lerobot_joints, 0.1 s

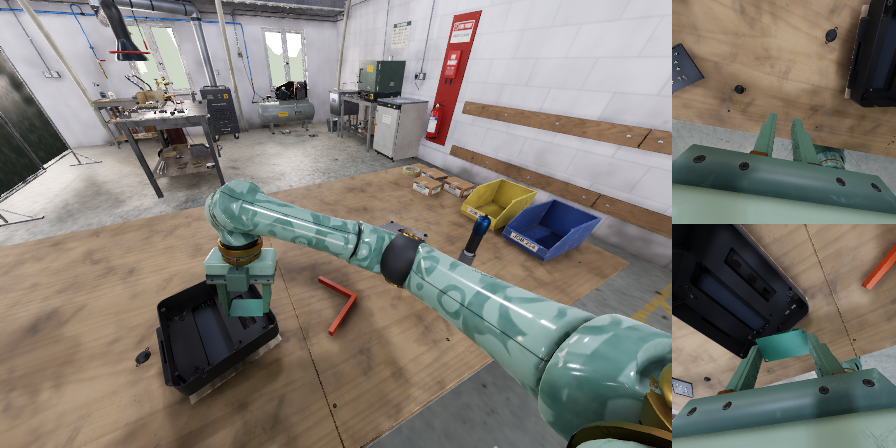R joints 78 8 -61 86 122 -133 -43, 490 14 169, -10 16 -98, -32 -94 -12, 63. L joints 87 74 -66 118 138 -127 -91, 421 360 224, 0 0 -100, -1 -100 0, 22. Torso joints 267. Base. Head -25 36. Camera 176 -36 558, 74 -34 -59, -42 -91 0
{"right_j1.pos": 78.1, "right_j2.pos": 8.2, "right_j3.pos": -61.3, "right_j4.pos": 85.9, "right_j5.pos": 122.2, "right_j6.pos": -132.9, "right_j7.pos": -43.1, "right_grip.pos": 57, "left_j1.pos": 87.4, "left_j2.pos": 74.1, "left_j3.pos": -65.6, "left_j4.pos": 118.4, "left_j5.pos": 137.8, "left_j6.pos": -127.3, "left_j7.pos": -91.1, "left_grip.pos": 20, "t1.pos": 267.1, "forward.pos": 0.0, "left.pos": 0.0, "turn_left.pos": 0.0, "pan.pos": -24.5, "tilt.pos": 35.8}

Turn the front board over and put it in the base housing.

{"right_j1.pos": 78.2, "right_j2.pos": 3.0, "right_j3.pos": -63.0, "right_j4.pos": 80.3, "right_j5.pos": 123.1, "right_j6.pos": -140.8, "right_j7.pos": -58.2, "right_grip.pos": 48, "left_j1.pos": 87.4, "left_j2.pos": 74.1, "left_j3.pos": -65.6, "left_j4.pos": 118.4, "left_j5.pos": 137.8, "left_j6.pos": -127.3, "left_j7.pos": -91.1, "left_grip.pos": 20, "t1.pos": 267.1, "forward.pos": 0.0, "left.pos": -0.2, "turn_left.pos": 0.0, "pan.pos": -24.5, "tilt.pos": 35.8}
